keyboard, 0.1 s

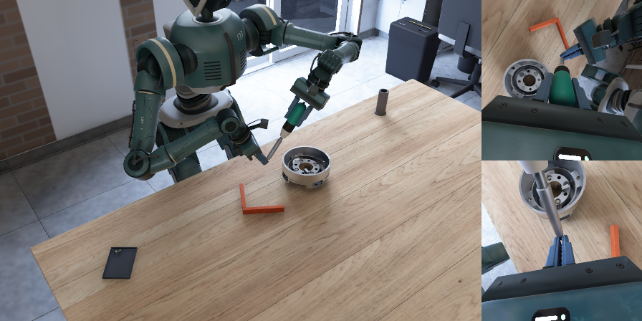R 58 1025 1327, 53 83 14, 26 0 -97, 4. L 152 882 1351, -48 87 -12, -77 -35 53, 34. Base. Camera 1130, -1 61 79, 100 2 0

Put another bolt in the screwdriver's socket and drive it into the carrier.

R> x4 L> i5 q9 j1 x19
